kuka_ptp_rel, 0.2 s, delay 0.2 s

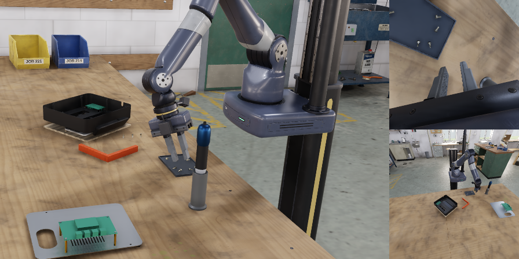R joints -23 56 81 24 55 -41, 452 252 73, -27 25 -93, -69 63 37, 25. Torso joints 528. Base. Camera 1008 1575 664, -39 -86 -33, -92 38 8

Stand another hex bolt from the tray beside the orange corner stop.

PTP_REL {A1 3.12, A2 1.75, A3 -1.27, A4 1.10, A5 5.35, A6 9.00}
GRIP(25.1)
